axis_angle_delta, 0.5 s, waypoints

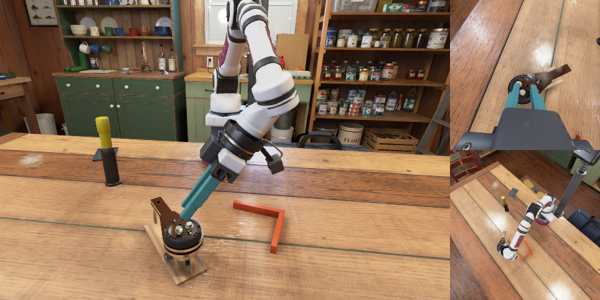R 494 -7 130, 9 -56 -82, -98 -19 2, 19. Camera 861 99 395, -92 -10 -38, -12 99 1

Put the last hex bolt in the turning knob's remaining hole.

position: -5.2 -19.1 -0.1; rotation: 0.24 0.95 0.19 25.7
